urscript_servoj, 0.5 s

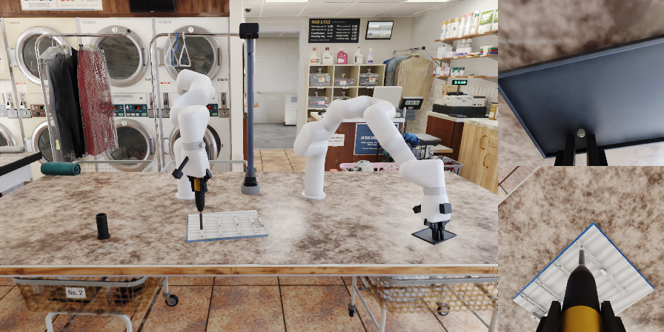R joints 77 19 -71 108 24 72 33, 530 -193 219, -9 8 -99, -57 -82 -1, 36. L joints -26 37 -13 105 30 26 135, 549 713 31, 26 8 -96, -30 96 0, 10. Camera 1715 -6 627, -96 0 -27, 0 100 0
servoj([1.3449, 0.3259, -1.2309, 1.8873, 0.4139, 1.2558, 0.5781]) # right
rq_move(152) # right
servoj([-0.4554, 0.6476, -0.2355, 1.8343, 0.5312, 0.4621, 2.3626]) # left
rq_move(225) # left

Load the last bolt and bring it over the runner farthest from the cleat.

servoj([1.3456, 0.3248, -1.2321, 1.8850, 0.4126, 1.2585, 0.5792]) # right
rq_move(252) # right
servoj([-0.4558, 0.6492, -0.2347, 1.8347, 0.5319, 0.4605, 2.3619]) # left
rq_move(255) # left
